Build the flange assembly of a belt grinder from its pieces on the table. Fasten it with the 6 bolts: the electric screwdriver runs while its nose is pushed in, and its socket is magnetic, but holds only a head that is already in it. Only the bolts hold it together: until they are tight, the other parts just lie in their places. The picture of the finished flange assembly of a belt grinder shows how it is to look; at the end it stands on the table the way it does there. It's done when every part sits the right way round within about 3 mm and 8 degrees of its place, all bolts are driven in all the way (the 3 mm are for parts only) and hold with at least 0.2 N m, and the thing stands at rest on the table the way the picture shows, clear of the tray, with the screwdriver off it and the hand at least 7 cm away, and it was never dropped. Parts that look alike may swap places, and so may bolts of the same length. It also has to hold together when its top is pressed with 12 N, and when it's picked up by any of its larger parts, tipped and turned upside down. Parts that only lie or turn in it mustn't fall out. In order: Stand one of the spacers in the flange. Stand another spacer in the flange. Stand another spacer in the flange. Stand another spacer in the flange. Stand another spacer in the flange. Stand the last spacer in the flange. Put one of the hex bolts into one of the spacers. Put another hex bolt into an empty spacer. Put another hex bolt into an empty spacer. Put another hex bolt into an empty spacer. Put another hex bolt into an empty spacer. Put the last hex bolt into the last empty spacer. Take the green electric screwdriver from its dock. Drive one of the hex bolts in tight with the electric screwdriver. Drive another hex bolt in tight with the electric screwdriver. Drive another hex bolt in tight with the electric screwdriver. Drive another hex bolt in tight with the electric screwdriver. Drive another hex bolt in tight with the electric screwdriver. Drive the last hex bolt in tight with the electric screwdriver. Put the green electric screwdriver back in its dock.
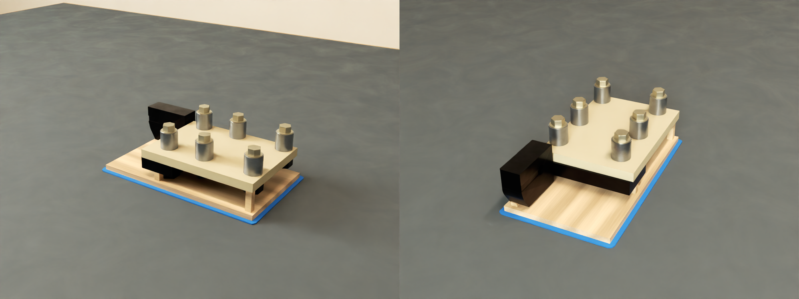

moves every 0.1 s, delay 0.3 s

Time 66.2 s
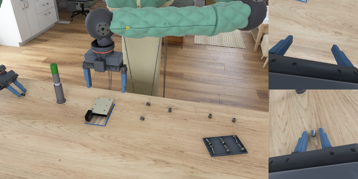C533 R354677507572564476467501406032e311552612 L478608415500600502597500477110e598556458

hold
R501498501500500500493
R501498500500500500493
hold
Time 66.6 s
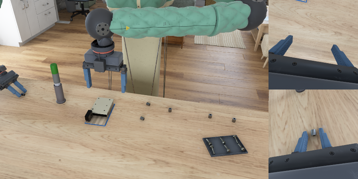C533 R354677507572565476467501406027e311553612 L478608416500600502597500477110e598556458

R501498501500500500493
R501498501500500500493
hold
R501498501499500500493
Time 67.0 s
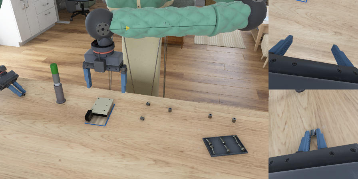C533 R354677507572565476467501406018e311553612 L478608415500600502597500477110e598556458

R501498501499500500494
R501498501500500500500
R501498500500500500494
hold
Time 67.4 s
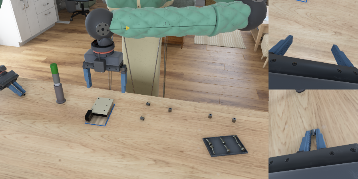C533 R354677507572565475467501406015e311553612 L478608416500600502597500477110e598556458

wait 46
R502496501
R503492500500500501500
R504485495501500502500
R507480487502501504500
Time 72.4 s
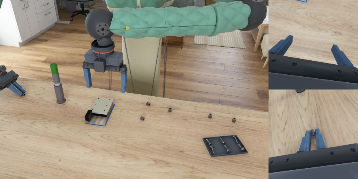C533 R354677507572565475467501406015e311553612 L478608416500600502597500477110e598556458

R513478475503501508500
R518480465504502511500
R522478457505502513500
R524478455505503515500
